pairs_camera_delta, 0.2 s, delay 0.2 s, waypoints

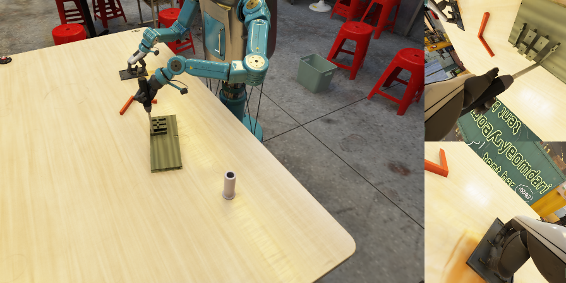R -413 -371 1545, -4 71 70, -92 24 -30, 4, tips 18 33 107, 18 60 108, 7 44 74. L -289 -135 1056, -54 80 -24, 64 21 -74, 0, tips 65 -96 78, 21 -35 77, 4 -33 69. Base. Camera 833, 1 -71 -71

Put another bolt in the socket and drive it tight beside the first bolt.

R: position x=+0 y=+0 z=-1 grip=+1 thumb thumb_x=+0 thumb_y=+0 thumb_z=+0 index index_x=+0 index_y=+0 index_z=+0 middle middle_x=+0 middle_y=+0 middle_z=+0 | L: position x=-12 y=-22 z=+25 rotation rx=-13.4 ry=+3.2 rz=-3.4 thumb thumb_x=-1 thumb_y=+1 thumb_z=+1 index index_x=+0 index_y=-1 index_z=-6 middle middle_x=+0 middle_y=-4 middle_z=-8 | base forward=+0 left=+0 turn_left=+0.0
